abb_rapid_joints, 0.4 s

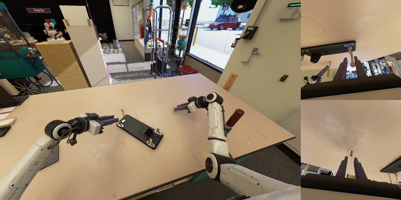R joints 27 9 27 83 33 -86 125, 612 -344 58, 60 36 -71, -52 85 -1, 25. L joints 27 32 -31 102 -125 55 164, 578 91 105, 55 -59 -59, 73 68 0, 28. Torso joints 349. Base. Head -14 40. Camera 153 -21 568, 75 -19 -64, -25 -97 0
T_ROB_R: MoveAbsJ [27.5,8.8,26.5,83.1,32.6,-86.3,125.2], vmax, fine, tool0;
T_ROB_R: g_MoveTo 25.1;
T_ROB_L: MoveAbsJ [27.0,31.5,-30.6,101.6,-125.0,55.2,164.4], vmax, fine, tool0;
T_ROB_L: g_MoveTo 27.6;
Set_torso [348.9];
Set_base [0.0,0.0,0.0];
Set_head [-14.3,39.7];

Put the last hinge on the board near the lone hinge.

T_ROB_R: MoveAbsJ [27.7,8.1,26.4,79.4,32.5,-82.9,123.5], vmax, fine, tool0;
